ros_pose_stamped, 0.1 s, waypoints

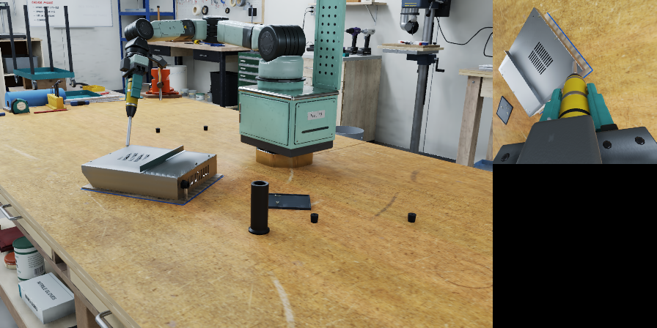R 397 -290 974, 34 37 -87, 0 -92 -39, 36. Camera 1094 1133 1217, -61 -74 -29, -78 63 1
pose: {position: {x: 0.3972, y: -0.2903, z: 0.9736}, orientation: {x: -0.966, y: 0.033, z: -0.169, w: 0.195}}
gripper: {position: 0.0356}

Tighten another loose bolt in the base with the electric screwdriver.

pose: {position: {x: 0.3976, y: -0.2893, z: 0.9731}, orientation: {x: -0.965, y: 0.032, z: -0.170, w: 0.198}}
gripper: {position: 0.0259}
